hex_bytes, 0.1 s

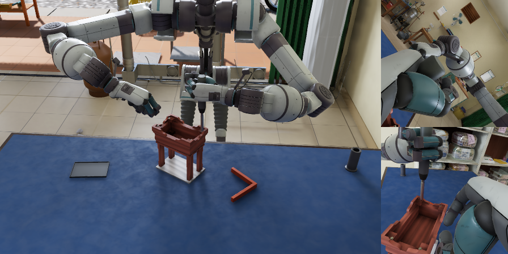R -150 767 1248, 36 91 22, 80 -18 -57, 2, tips 24 42 133, 27 74 135, 9 54 93. L -3 659 1322, -53 1 85, 85 2 53, 0, tips 47 -80 125, 30 -52 80, 8 -50 80. Base. Camera 1803, 0 55 83, 100 0 0

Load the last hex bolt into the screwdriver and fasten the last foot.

7FC8017FE800800800FC2800800800800800800800800800800800800800800800FFF800800800800800800800800800800800800
